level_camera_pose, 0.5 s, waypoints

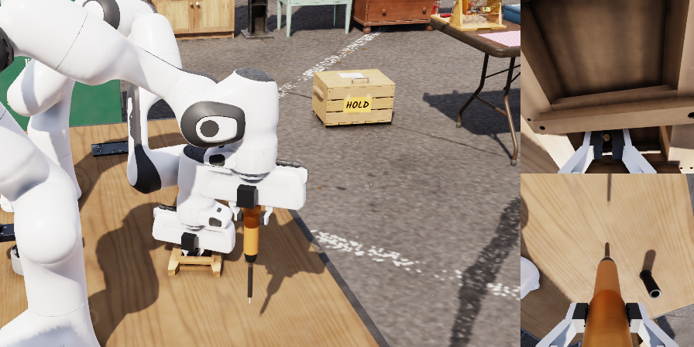R -2 644 1154, 0 100 1, 97 0 -24, 34. L -145 919 1444, -7 100 1, 98 7 -21, 8. Camera 940, 1 43 90, 100 -2 0
R500661539500600501597500476034 L464730611493600501598507479008

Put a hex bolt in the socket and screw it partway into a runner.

R500661539500600500597500476000 L464731611493600502598507479009
